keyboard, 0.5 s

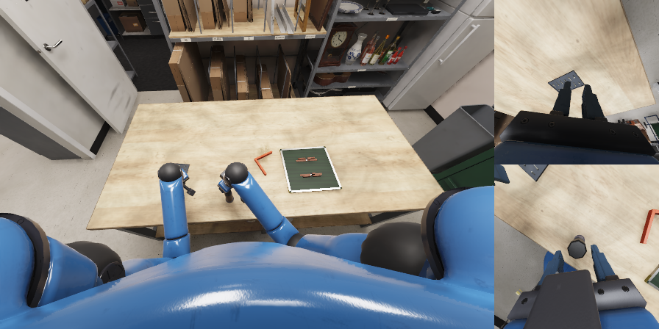R -91 688 307, -25 94 23, 67 0 74, 54. L -323 722 329, -24 94 24, -73 -1 -68, 24. Base. Camera 905, 0 86 52, 100 0 0

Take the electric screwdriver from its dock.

R> a11 f49 w11 q2
